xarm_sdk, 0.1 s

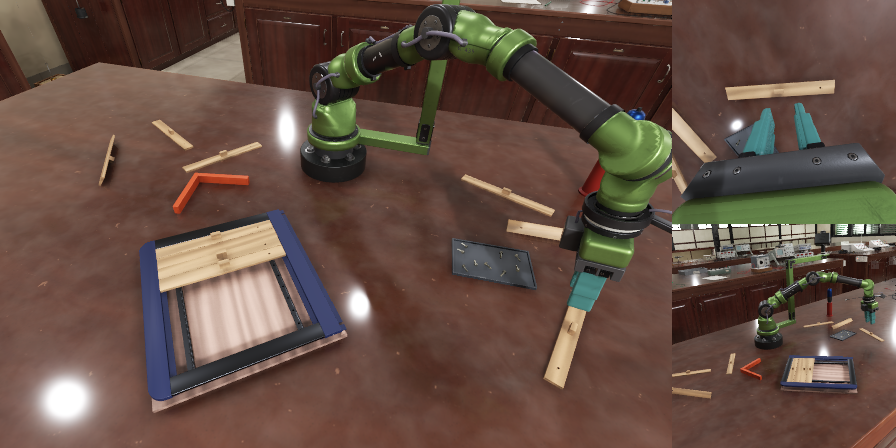R 364 488 99, 4 15 -99, 97 -26 0, 31. Camera 785 231 508, -72 -20 -66, -29 96 2
arm.set_servo_cartesian([364.1, 487.6, 99.1, -179.8, -9.0, 75.1])
arm.set_gripper_position(278)

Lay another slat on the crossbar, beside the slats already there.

arm.set_servo_cartesian([362.8, 510.1, 82.0, -179.7, -9.7, 69.0])
